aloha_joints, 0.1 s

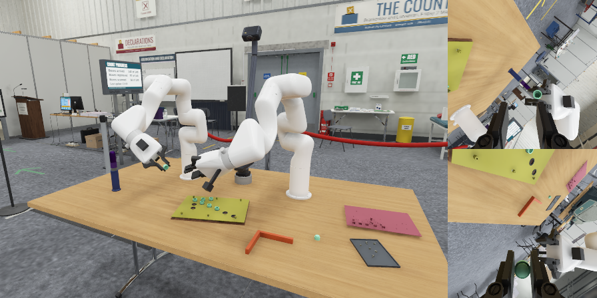R joints 4 11 1 113 62 68 114, 562 -114 246, 0 82 -57, -62 45 64, 19. L joints 31 19 -24 111 82 72 5, 577 41 241, 2 -91 -40, 64 -30 71, 34. Camera 1371 569 547, -87 -44 -23, -45 89 -1
[0.549, 0.332, -0.418, 1.931, 1.437, 1.264, 0.089, 0.38, 0.067, 0.195, 0.011, 1.975, 1.081, 1.180, 1.995, 0.21]

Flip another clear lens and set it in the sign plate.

[0.549, 0.332, -0.418, 1.931, 1.437, 1.265, 0.089, 0.38, 0.094, 0.231, 0.062, 1.998, 1.227, 1.157, 1.911, 0.11]
